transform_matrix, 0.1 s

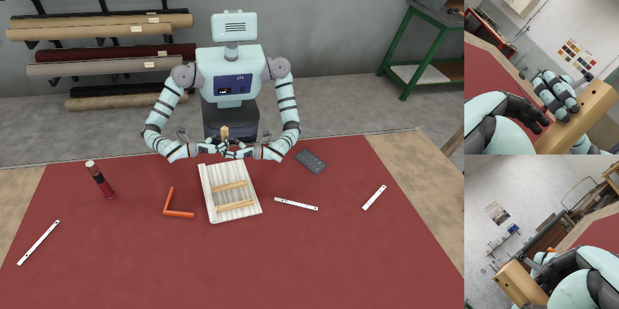R 467 -92 274, -64 77 0, 77 64 -1, 16, tips 14 25 103, 20 54 105, 6 54 104. L 466 -81 233, -74 -67 1, -67 74 5, 44, tips 13 -11 104, 20 -67 105, 5 -68 105. Base. Camera 1180 -180 981, -65 11 -75, 16 99 1
right matrix: 0.005 0.769 -0.640 0.467 0.004 0.640 0.769 -0.092 1.000 -0.006 0.000 0.274; gripper: 0.016; thumb: 0.014 0.025 0.103; index: 0.020 0.054 0.105; middle: 0.006 0.054 0.104
left matrix: 0.040 -0.666 -0.745 0.466 -0.035 0.744 -0.667 -0.081 0.999 0.053 0.006 0.233; gripper: 0.044; thumb: 0.013 -0.011 0.104; index: 0.020 -0.067 0.105; middle: 0.005 -0.068 0.105
base: 0.000 0.000 0.000

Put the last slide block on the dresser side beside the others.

right gripper: 0.001; thumb: 0.015 0.043 0.097; index: 0.019 0.044 0.102; middle: 0.005 0.045 0.101
left matrix: 0.041 -0.665 -0.746 0.466 -0.034 0.745 -0.666 -0.081 0.999 0.053 0.007 0.233; gripper: 0.041; thumb: 0.013 -0.014 0.104; index: 0.020 -0.064 0.105; middle: 0.005 -0.066 0.105
